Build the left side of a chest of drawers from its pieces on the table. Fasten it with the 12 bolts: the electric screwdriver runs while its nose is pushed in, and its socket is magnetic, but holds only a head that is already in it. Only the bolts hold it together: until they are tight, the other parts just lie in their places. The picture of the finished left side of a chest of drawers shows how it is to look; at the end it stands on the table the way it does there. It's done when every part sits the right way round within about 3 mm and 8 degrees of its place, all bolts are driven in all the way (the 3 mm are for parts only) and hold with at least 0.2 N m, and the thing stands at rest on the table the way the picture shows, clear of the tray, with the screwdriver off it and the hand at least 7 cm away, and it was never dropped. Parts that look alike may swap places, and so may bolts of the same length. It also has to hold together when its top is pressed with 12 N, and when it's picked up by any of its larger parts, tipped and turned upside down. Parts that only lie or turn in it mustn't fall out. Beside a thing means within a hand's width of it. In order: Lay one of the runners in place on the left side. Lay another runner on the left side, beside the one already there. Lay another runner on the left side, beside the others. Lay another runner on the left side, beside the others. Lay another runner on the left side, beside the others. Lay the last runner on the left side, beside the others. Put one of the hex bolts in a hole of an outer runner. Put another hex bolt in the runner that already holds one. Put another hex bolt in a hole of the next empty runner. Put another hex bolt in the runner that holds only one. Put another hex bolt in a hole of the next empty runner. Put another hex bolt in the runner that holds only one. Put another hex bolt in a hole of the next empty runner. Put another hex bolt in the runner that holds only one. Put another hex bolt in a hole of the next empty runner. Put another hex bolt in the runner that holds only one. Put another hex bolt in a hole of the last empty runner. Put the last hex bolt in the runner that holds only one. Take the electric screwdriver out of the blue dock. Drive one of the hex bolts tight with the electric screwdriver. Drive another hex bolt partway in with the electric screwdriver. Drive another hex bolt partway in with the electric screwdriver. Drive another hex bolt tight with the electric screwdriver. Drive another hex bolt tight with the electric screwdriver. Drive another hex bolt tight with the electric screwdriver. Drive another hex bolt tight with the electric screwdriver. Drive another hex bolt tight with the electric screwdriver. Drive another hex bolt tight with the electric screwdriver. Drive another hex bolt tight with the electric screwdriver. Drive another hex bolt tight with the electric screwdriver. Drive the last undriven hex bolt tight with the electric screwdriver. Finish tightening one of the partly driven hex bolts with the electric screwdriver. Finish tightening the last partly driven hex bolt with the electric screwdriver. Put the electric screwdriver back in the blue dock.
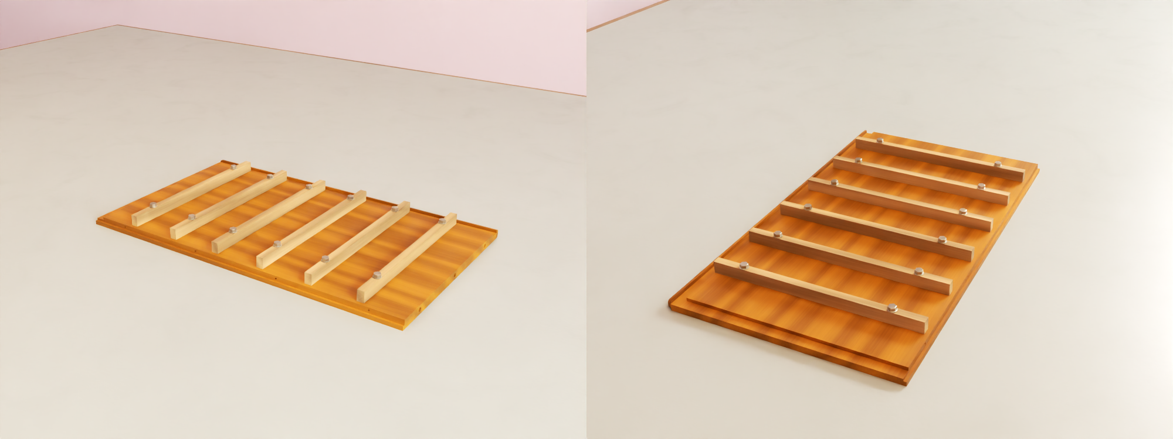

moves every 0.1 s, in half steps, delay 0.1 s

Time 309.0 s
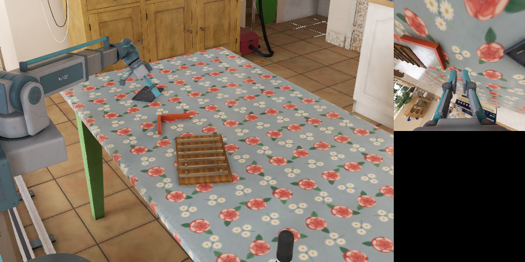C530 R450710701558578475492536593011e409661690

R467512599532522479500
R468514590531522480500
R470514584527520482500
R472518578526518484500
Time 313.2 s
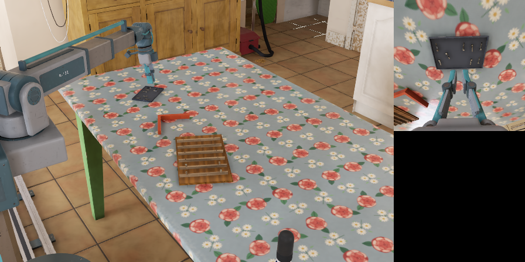C530 R442709734510599498531499595011e426651712

R502500501502502514500
hold
hold
hold
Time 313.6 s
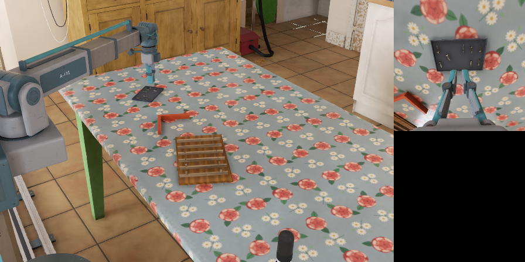C530 R442709734501600499532500595011e431651712

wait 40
R499500502501500498500
R497500500502496494500
R494500498501494488500
R492500494501490481500
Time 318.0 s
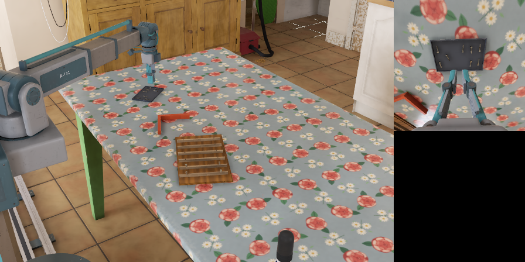C530 R442709735501600500532500595011e430651712

R490500493500488476500
R489500492500484468500
R485502490499482463500
R484502488499480460500
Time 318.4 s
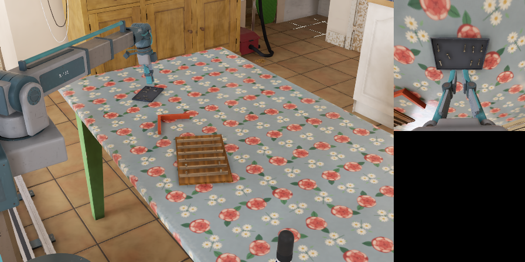C530 R441709734514599500526496597011e423651710

R484504488498478457500
R485504487496478458500
R484508488496480458500
R484510488494482459500
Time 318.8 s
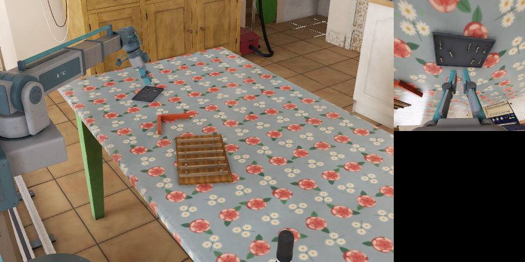C530 R438710732537593502512493599011e409655706

R482512490495484462500
R484514491493484465500
R487518491493486468500
R489520492494488471500
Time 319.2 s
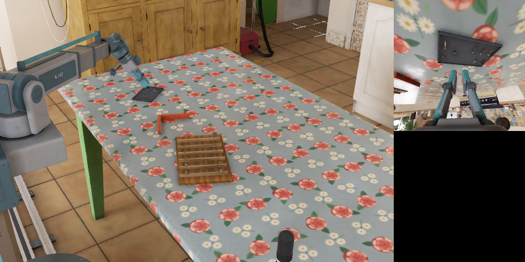C530 R435712730556583504501495600011e397661703

R489526492494490474500
R489534495495492479500
R492540497497494483500
R497542498
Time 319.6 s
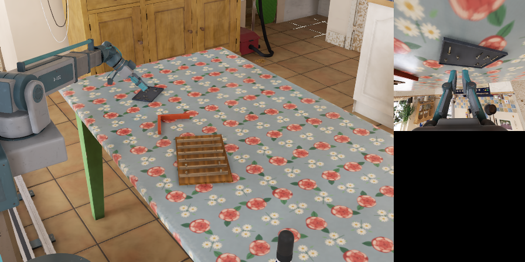C530 R433716729568573505494499600011e389669701

R500538497
R501530498
R501522498
hold
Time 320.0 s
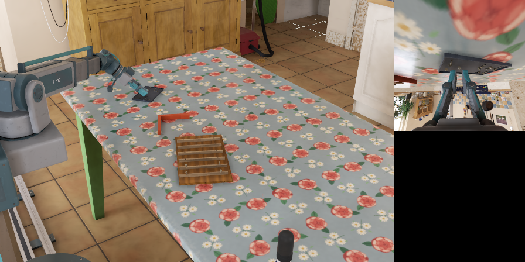C530 R433722728571570506493500600011e388676701

hold
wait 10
R500502500499500502494
hold
hold
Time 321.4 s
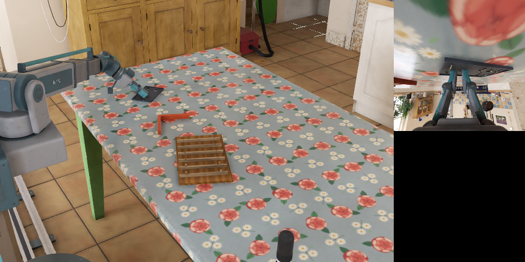C530 R433723728571570506492500600011e388677700

R500502500500500500500
hold
hold
hold
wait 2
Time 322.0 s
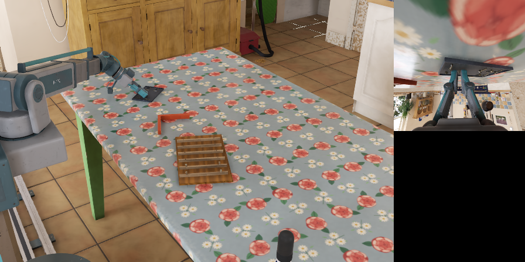C530 R433724728571570506492500600006e388677700

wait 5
R500492500
R499478502
R505460493496498502500
R512448479490496503500
R527446455483492507500
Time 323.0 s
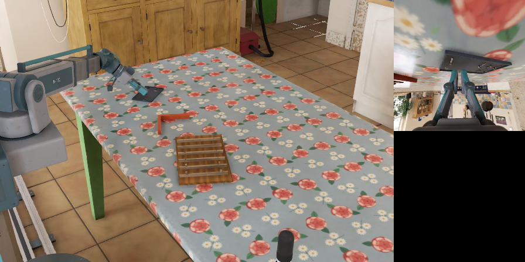C530 R434720728570571505492501600006e388674700

R541452428473486510500
R554464409466482513500
R561474399464480516500
R565484394463478518500
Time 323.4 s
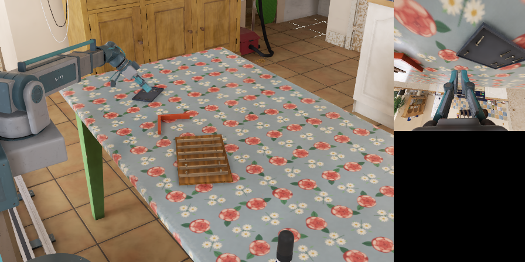C530 R440712716566575499484515597006e394665694

R566488392462478520500
R567492391462476520500
R564494391462476520500
R564496391463476521500
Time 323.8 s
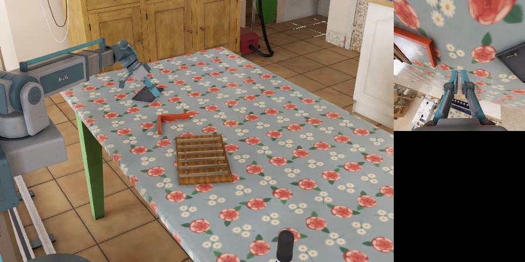C530 R452710698558581491469533589006e407660682

R565494394463476521500
R565494394465476522500
R566494395466474525500
R566494395466474525500
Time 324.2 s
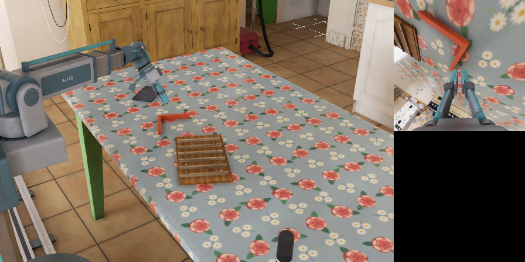C530 R462709680549585481452545575006e419658671

R566494395467474526500
R565494394467474526500
R565496394469474527500
R565496394469474527500
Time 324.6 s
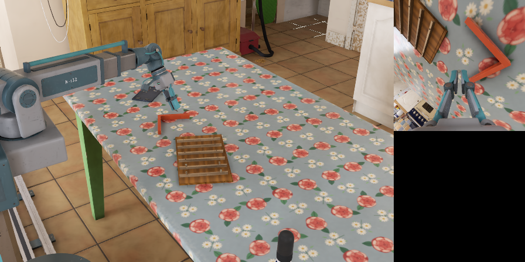C530 R473708662540587471435549558006e433656661

R565498394470474528500
R565498394470474528500
R563496393471474531500
R565498394473474532500
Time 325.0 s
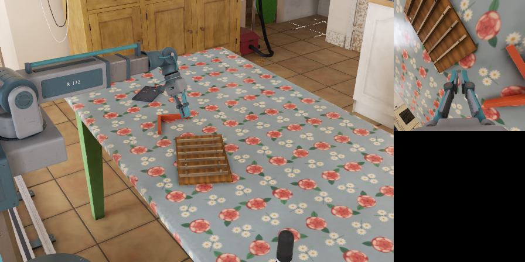C530 R484708644531587462420545539006e447656651

R566498392473474532500
R568500394474474533500
R569502392474474533500
R566504395477476533500
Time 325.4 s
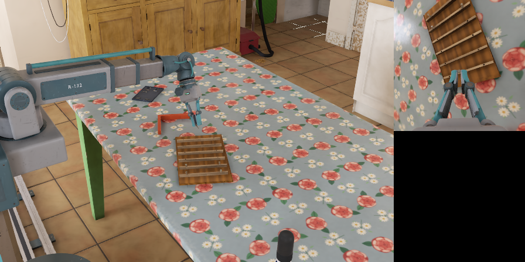C530 R495708626521586453408533519006e461656641

R563508397478476531500
R557510405481478531500
R551514414482480529500
R545520426484484526500
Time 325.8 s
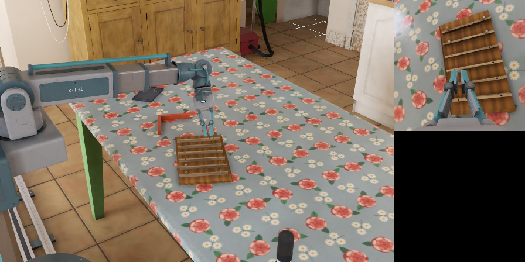C530 R505709609512582445401516504006e475659631

R538526436487486522500
R526532452491490516500
R517538468493494510500
R509538484497496505500
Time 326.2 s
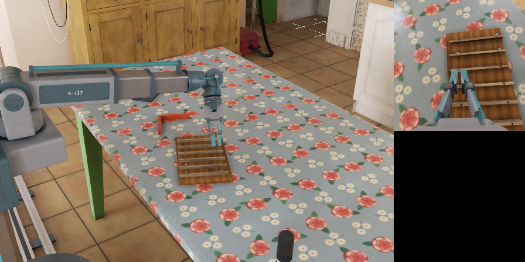C530 R511714599506580440400504495006e485664625

R505534493
R501526498
hold
R500506500
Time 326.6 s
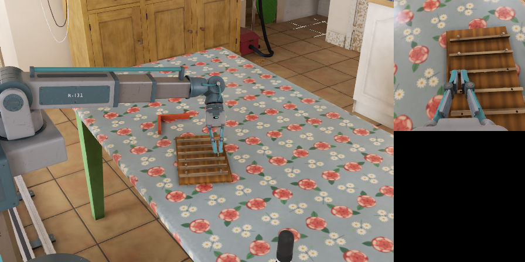C530 R512719598506579439400503494006e486669623

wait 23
R500500497
hold
hold
hold
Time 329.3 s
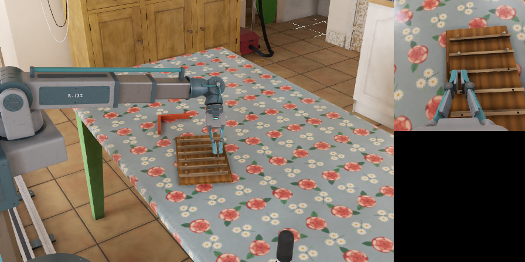C530 R512719598506579439400503494006e486670623

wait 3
R500502500
R499506502
R499508502
R499508502
hold
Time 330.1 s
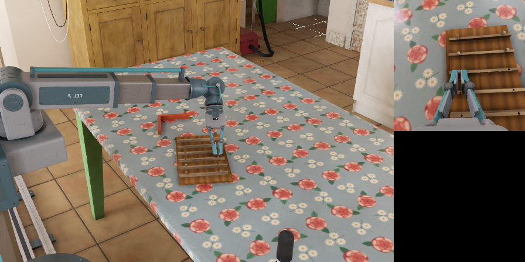C530 R512720598506579439400503494006e486670623

hold
hold
hold
hold
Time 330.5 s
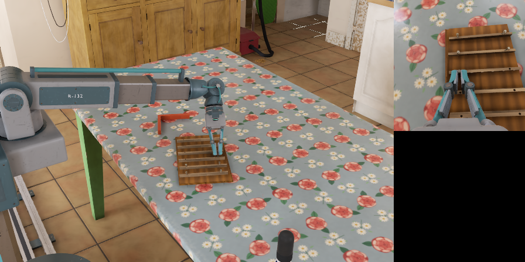C530 R512721598506579439400503494006e486671623

hold
R501502498
R501506498
R504508498
hold
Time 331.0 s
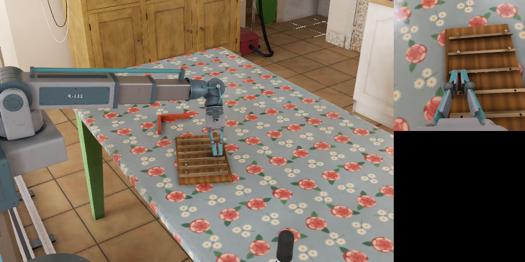C530 R512721598506579439400503494006e486671623

R503504500
hold
hold
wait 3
R500500500499500502505
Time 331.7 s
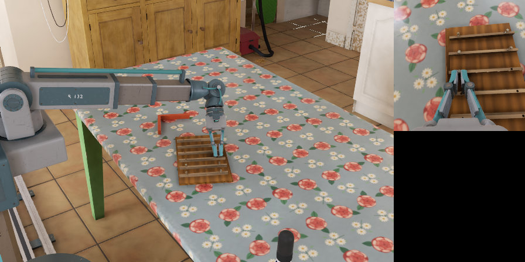C530 R512722597506579439400503494006e487672623

hold
hold
R500500500500500500500
hold
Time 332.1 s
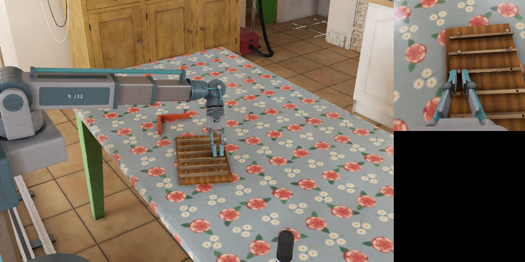C530 R512722597505579439400502494011e487672623

hold
hold
hold
hold
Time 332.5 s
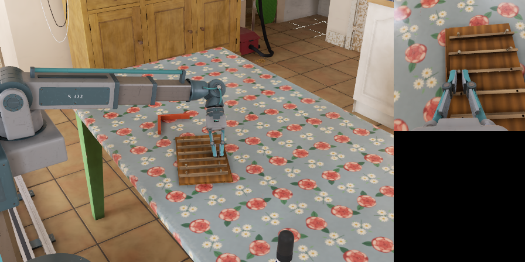C530 R512722597505579439400502494011e487672623

hold
hold
hold
hold
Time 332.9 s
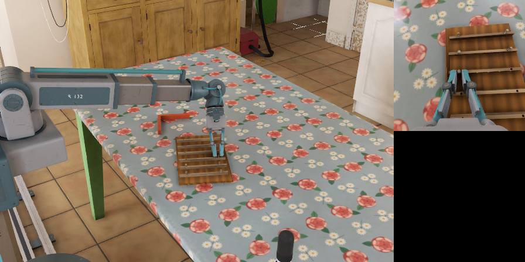C530 R512722597505579439400502494011e487672623

hold
hold
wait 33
R500494500
R500480500
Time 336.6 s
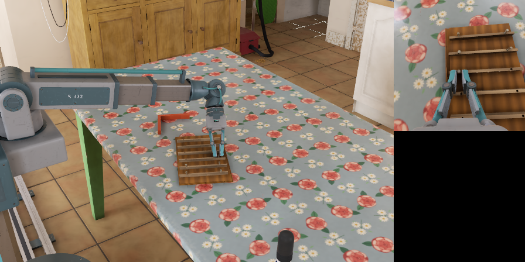C530 R512722597505579439400502494011e487672623

R494464508502500501500
R487450522505498506500
R475446546509494511500
R462452571513490519500
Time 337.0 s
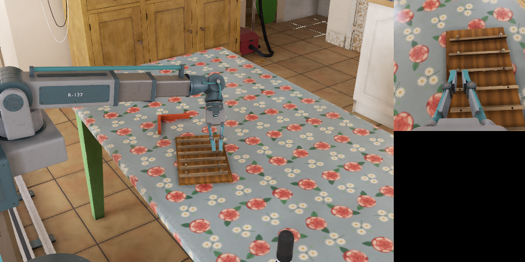C530 R511716600504580440400501493011e486668624

R450464592517488524500
R441478608522486528500
R437488614524484529500
R436494619525484530500
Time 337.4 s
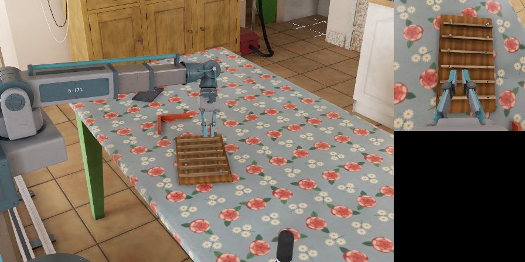C530 R503710615497586449402488486011e483659632

R434498618525484530500
R434498615528484530500
R433500616528482530500
R433500616529482528500
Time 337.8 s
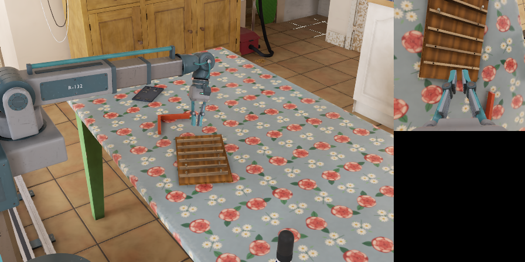C530 R492710634487591461407475474011e479656643

R433500619529482528500
R435500620530482526500
R438500620532482525500
R438502620532482525500
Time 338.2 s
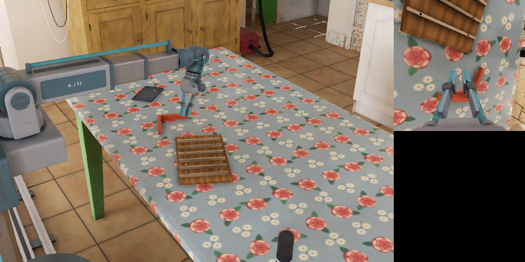C530 R481709654477594474415467459011e475654653

R439504618532482525500
R437504617531482522500
R437502617533482523500
R435500616534484521500
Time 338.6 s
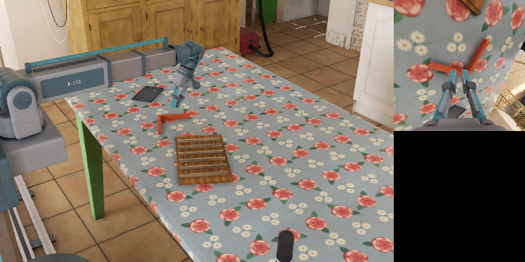C530 R471710674466593487424465445011e472654664

R437498614535484520500
R437498614535484520500
R435498616535484520500
R435502616536484518500
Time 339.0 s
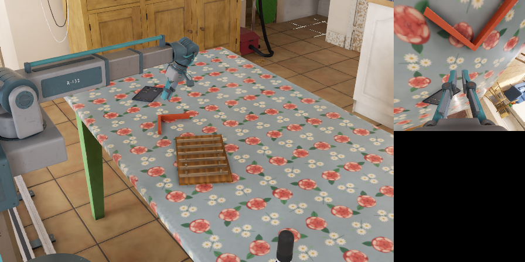C530 R460709693457590501434469431011e468655674

R435504616537484516500
R437504614537484516500
R438506613536486515500
R443508609534486514500
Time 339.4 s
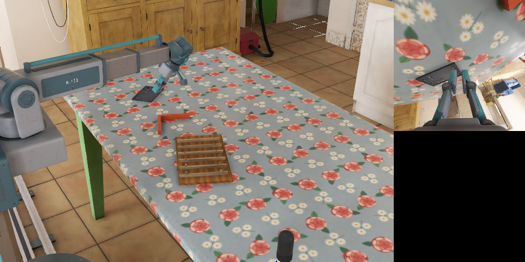C530 R449710712447584514444478420011e463659684

R447510600532488513500
R453514591532490510500
R457518582528492510500
R461524573524492507500
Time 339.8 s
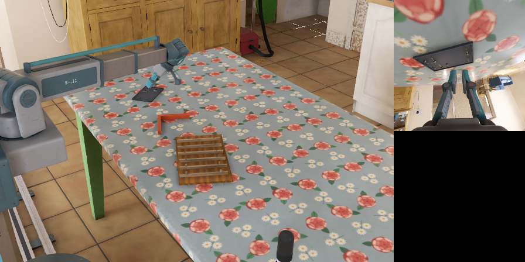C530 R440711728441577524452490413011e459663694

R465530563521494508500
R473538549518494505500
R483540535
R489542519506498502500
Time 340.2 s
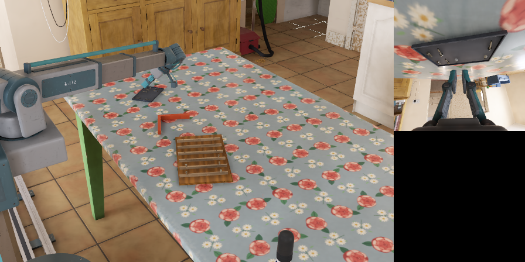C530 R435717739437571530456498410011e457670701

R494540508
R498532503
R500524500
hold
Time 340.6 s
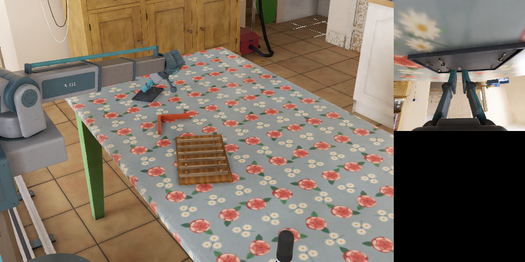C530 R434723740436570531456500410011e456677703

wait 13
R503502500
hold
hold
hold
hold
hold
hold
R503502500501500498494
hold
hold
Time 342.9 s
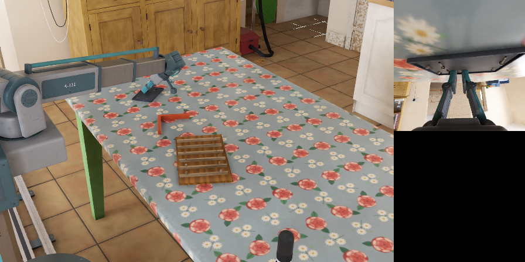C530 R434723740436570531456500410011e456678703

hold
hold
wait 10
R500494500
R500480500
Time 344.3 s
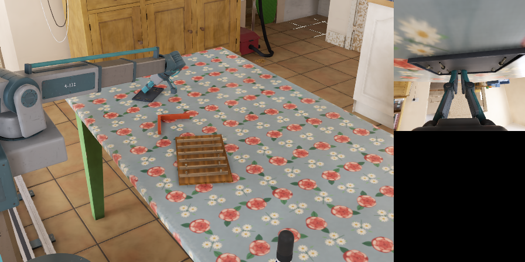C530 R434724740436570532456500410006e456678702

R501462491496502499500
R507446476491504499500
R518444449483506496500
R530448423476508493500
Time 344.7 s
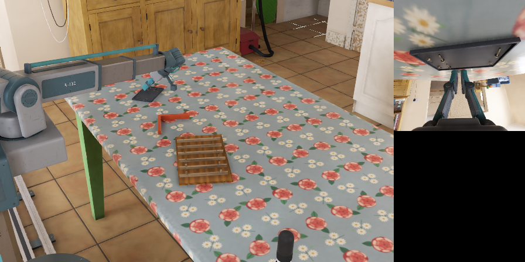C530 R434719739437571531455499411006e456673701

R536460400470510491500
R539468388466514489500
R538478383463514486500
R538484383462516485500
